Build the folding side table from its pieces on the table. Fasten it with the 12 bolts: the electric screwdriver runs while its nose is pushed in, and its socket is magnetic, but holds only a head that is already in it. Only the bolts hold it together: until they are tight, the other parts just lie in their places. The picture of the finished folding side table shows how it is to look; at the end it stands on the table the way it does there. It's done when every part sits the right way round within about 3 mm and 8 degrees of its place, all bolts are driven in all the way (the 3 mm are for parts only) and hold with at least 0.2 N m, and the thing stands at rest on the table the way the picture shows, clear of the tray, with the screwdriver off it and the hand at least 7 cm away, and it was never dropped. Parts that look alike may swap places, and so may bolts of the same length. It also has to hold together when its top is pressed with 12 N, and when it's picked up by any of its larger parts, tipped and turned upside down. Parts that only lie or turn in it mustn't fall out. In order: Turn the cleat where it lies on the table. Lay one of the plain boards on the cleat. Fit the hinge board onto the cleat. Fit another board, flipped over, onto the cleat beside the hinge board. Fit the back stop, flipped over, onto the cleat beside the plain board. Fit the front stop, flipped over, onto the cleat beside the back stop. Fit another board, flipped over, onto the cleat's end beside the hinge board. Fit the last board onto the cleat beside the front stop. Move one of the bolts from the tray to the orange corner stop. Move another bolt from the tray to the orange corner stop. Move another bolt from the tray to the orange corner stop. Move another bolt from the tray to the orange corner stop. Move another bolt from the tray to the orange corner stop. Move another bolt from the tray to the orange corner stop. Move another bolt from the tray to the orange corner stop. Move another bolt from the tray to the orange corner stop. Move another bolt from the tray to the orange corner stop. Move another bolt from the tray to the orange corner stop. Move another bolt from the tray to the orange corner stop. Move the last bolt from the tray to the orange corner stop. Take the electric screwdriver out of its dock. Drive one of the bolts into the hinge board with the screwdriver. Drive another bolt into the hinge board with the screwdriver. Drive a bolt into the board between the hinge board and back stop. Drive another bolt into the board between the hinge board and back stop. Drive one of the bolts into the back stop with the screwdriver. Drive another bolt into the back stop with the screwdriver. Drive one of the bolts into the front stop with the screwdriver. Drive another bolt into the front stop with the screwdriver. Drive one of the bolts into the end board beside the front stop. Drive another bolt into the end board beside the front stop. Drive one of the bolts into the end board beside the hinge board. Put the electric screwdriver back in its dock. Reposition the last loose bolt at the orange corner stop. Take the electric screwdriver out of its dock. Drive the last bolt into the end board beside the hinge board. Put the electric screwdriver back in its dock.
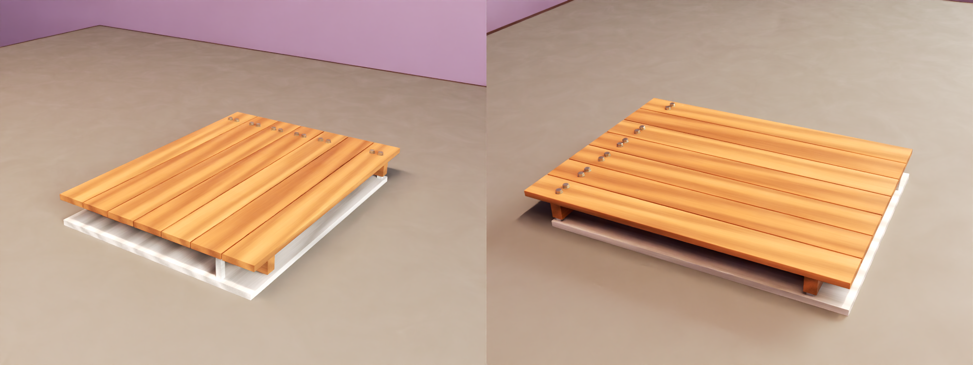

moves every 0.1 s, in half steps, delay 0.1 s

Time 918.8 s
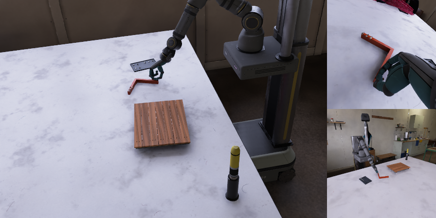C538 R473763657501591460403511522000t516533590i516543592m505538553e545659693

R498502498
R500502496
hold
R500502494
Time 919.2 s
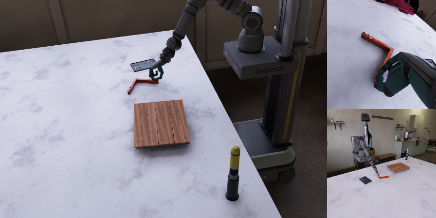C538 R472764657501591460403511522000t515532590i516543592m505538553e545659692

hold
R498500494
hold
Rt500503499i500498499
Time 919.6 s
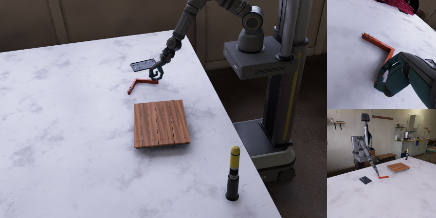C538 R472764656501592460403511522000t515532590i516543591m505538553e544659692

Rt500501500i500499500
R500502500t500499500i500501500
Rt500498500i500502500
R500500500t500497500i500503500
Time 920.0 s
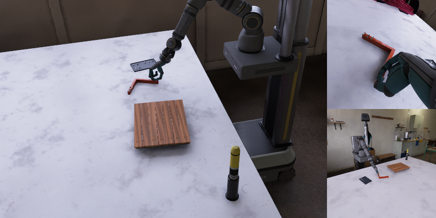C538 R472764656501591460403511522000t514532590i516543592m505538553e544659691

Ri500504501
hold
Rt501501500i500503501
Rt500501500
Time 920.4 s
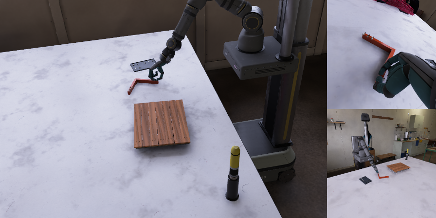C538 R472764656501591460403511522000t515529590i517546591m505538553e544659691

Rt500501500i499502501
Ri499502501
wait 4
Re501496488
Ri500502501
hold
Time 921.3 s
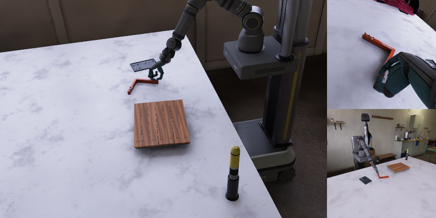C538 R472763656501591460403511522000t515530590i516547591m505538553e544659691

hold
hold
Ri500501501
hold
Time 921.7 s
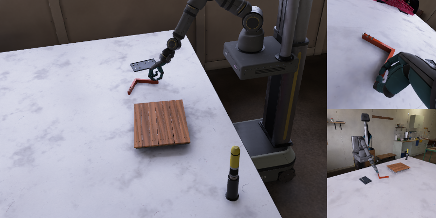C538 R472763656501592460403511522000t515530590i516548592m505538553e544659690

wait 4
Ri500500501
hold
hold
hold
Ri500501500
hold
R500500500
R500496500
R500486502500502500500t500497500i499505500m500499502
R502472506i499506500m500500505
R501458514500500500500i499503500m500500505
R496448528500494502500m500500505
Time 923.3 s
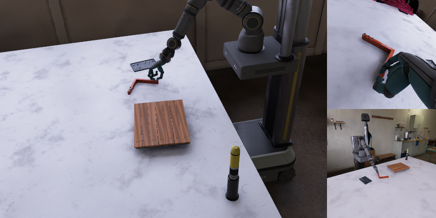C538 R472762656501591460403511523003t515528590i516551592m505537555e545657689

R487452549500486502500m500500504
R479466574500474502500m500499504
R468480596502464504500
R464490613502458504500
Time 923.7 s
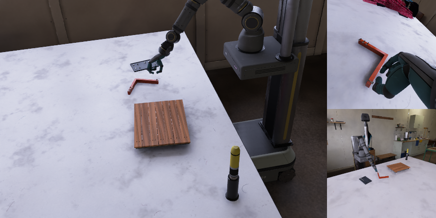C538 R471755662502592460402510517004t515527590i515552592m505537561e549654694

R460496621504458506500
R460498625506458506500
R458500625510462505500
R458502625514462505500
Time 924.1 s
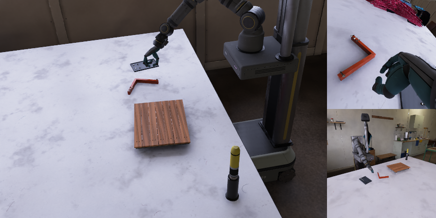C538 R466754679509593463400507495004t515527590i515552592m505536562e549662710

R456504623516466503500
R456504621518468501500
R458508615520474499500
R463514605520478497500
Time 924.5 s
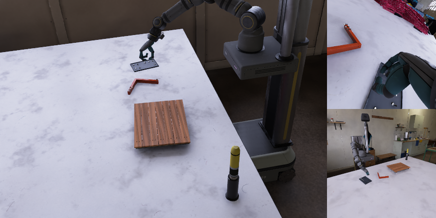C538 R459755699513595473403507477004t515527590i515552592m505536562e547673717

R472518586516484495500
R480518559512488497500
R488514533
R495508516
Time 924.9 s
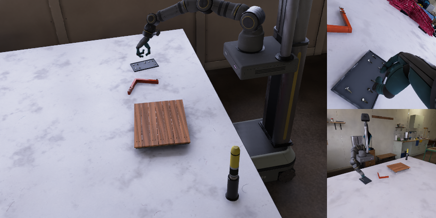C538 R455757713518597482406511467004t515527590i515552592m505536562e542686714

R498504506502500500500
hold
hold
hold
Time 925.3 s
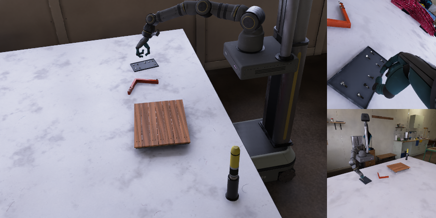C538 R454758715518597484407512466004t515527590i515552592m505536562e541689714

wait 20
R500504496500506500500
R501512492500514500500
R503524486500526500500
R507534481500534500500
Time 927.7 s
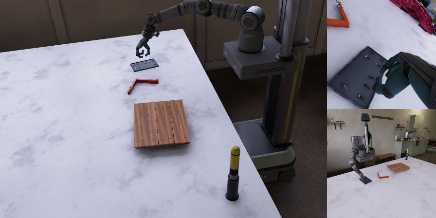C538 R454759715518597484405512470004t515527590i515552592m505536562e542688714

R509538483500534500500
R509540485500530500500
R507534491
R504526494500510500500
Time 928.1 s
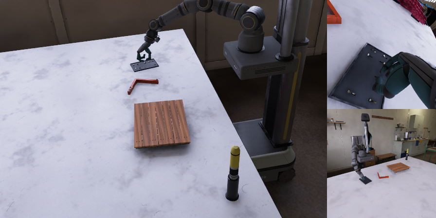C538 R455765712515597481402512487004t515527590i515552592m505536562e543683715

R500516498
hold
hold
hold
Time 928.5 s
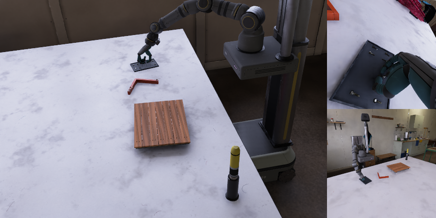C538 R455768712514597480401512489004t515527590i515552591m505536562e543684714

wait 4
Ri499501500
hold
hold
R500502500i499500501
hold
Rt500504500i500496500
Ri501495500
Rt500504500
Rt500503500i500496500
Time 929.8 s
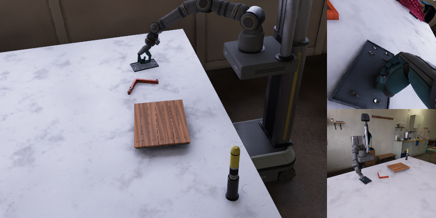C538 R455768712514597480401512489000t515530590i516548591m505536562e543684714

Ri500496500
Rt500503500i500496500
Rt500503500
Rt500499500i500500501
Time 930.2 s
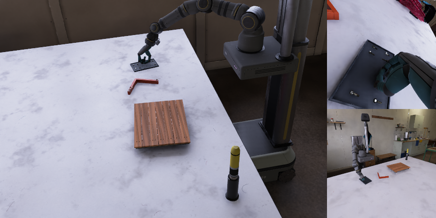C538 R455768712514597480401512489000t515533591i516544592m505536562e543684714

Rt500502498i500498498m500500499
R500502500t501503497i501496497m500500497
hold
Rt501504498i501496498m500500497
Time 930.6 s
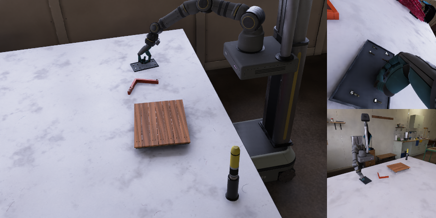C538 R455768712514597480401512489000t515533590i516544591m505536560e543684714

Rm500500497
hold
Rt500504498m500500497
hold
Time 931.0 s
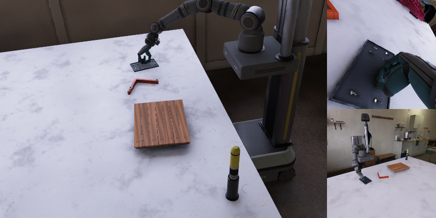C538 R455768712514597480401512489000t515533590i516543591m505536557e543684714

Rm500500497e497496492
hold
Rm500501498
hold
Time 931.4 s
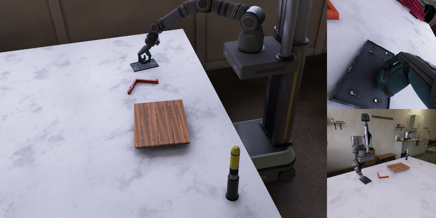C538 R455768712514597480401512489000t515533590i516543591m505536554e542684714

R500496500m500501499
R500490498i500497499
R500478498
R500464498
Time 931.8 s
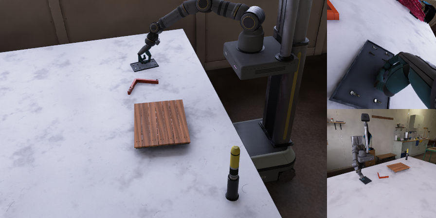C538 R455767712514597480401512489000t515533590i516543591m505537553e542683713

R500458500
R500456500
R500468500
hold
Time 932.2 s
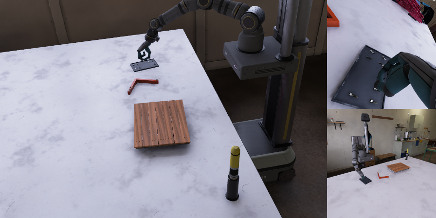C538 R455762712514597481401512489000t515533590i516543591m505537553e543679713

hold
hold
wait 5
R500498498
R503488490500502500500
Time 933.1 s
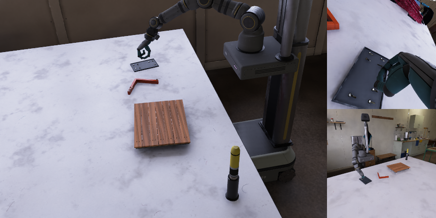C538 R455760712514597480401512489000t515533590i516543591m505537553e543678713

R506476476498504500500
R515462451494508500500
R523454426490512501500
R529460402488518501500
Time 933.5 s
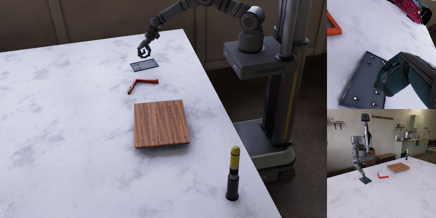C538 R457755706513597478401512492000t515533590i516543591m505537553e545671712

R534472385486522501500
R539484373484524501500
R541492369484526501500
R543496367484528501500
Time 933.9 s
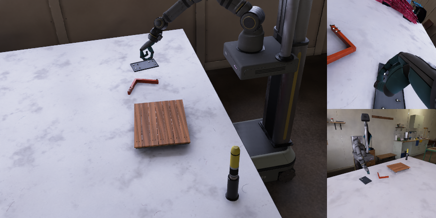C538 R462752687509595469401511504000t515533590i516543591m505537553e548660705

R541498371486528501500
R538504379488528501500
R533510396490524501500
R525516424492518501500
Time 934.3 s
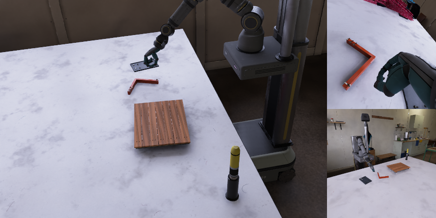C538 R467752670504593462402511516000t515533590i516543591m505537553e549655697

R517516453496512500500
hold
R503506492
hold
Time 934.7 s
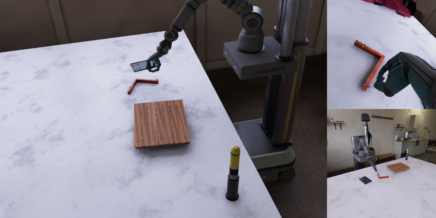C538 R469754662501592460403511523000t515533590i516543591m505537553e548653690

R500502500
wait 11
R500502498
R500510494
R499520490
